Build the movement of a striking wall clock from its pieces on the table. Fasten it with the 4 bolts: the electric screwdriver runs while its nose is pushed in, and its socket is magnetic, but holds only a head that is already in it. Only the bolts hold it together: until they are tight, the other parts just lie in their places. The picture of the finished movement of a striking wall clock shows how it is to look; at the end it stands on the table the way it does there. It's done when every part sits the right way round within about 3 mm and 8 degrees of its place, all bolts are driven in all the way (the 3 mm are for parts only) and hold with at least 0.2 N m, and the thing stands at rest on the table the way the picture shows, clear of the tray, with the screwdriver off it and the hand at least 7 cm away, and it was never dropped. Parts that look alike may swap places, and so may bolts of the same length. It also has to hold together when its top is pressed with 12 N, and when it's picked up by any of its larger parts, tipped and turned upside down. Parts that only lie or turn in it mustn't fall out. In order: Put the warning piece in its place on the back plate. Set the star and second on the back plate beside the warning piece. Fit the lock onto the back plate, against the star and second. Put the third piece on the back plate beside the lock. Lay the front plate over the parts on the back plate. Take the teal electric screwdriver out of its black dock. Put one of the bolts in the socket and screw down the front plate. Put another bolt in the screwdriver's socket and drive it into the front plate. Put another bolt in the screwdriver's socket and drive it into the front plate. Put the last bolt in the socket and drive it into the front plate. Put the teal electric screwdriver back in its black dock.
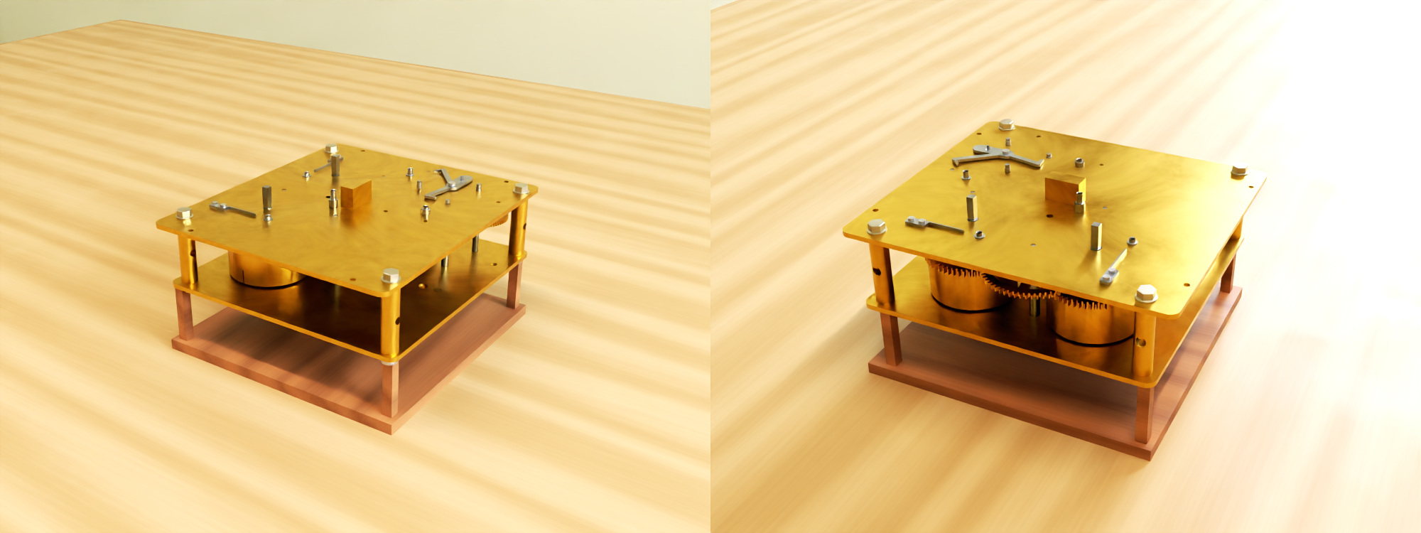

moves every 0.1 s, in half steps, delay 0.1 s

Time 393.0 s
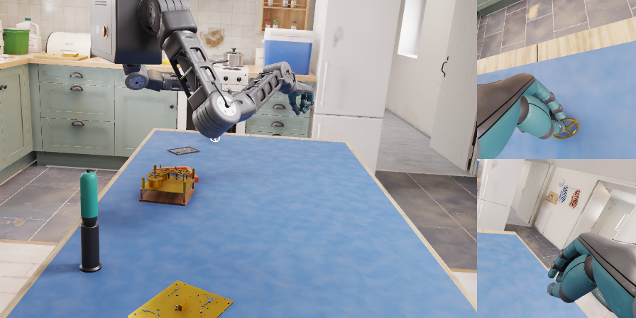C516 R558576674517591538576463554006t515536624i523558625m506558625r490540566e489563565 L478631803522589461540455420000t515459624i524446625m506447625r490457556e395565762

hold
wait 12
L500498500
L500494500
L500488500t501490497
L498482501
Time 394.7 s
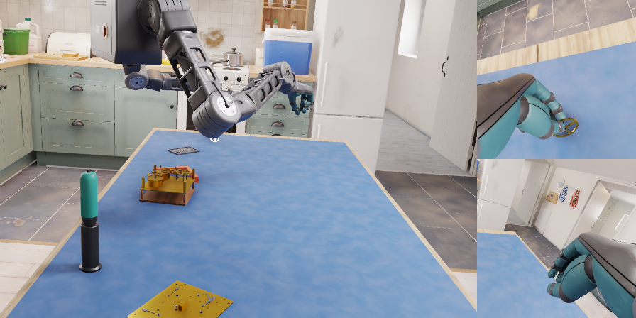C516 R558576674517591538576463554006t515536624i523558625m506558625r490540566e489563565 L478630803522589461540455420000t514459624i524446625m506447625r490457556e395565762

L498472501
L499460504e492488514
L499444504
L500432506
L498424506
